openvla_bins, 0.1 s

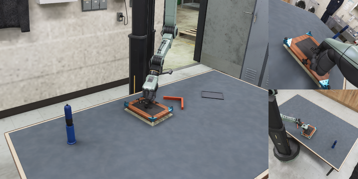R 112 76 1628, 2 92 39, -48 35 -81, 0, tips 22 48 128, 25 63 131, 8 53 84, -14 49 75. Base. Camera 836, 1 -90 -44

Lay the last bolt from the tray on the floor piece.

127 130 129 128 128 128 0 128 128 128 128 128 128 128 128 128 128 128 128 128 128 128
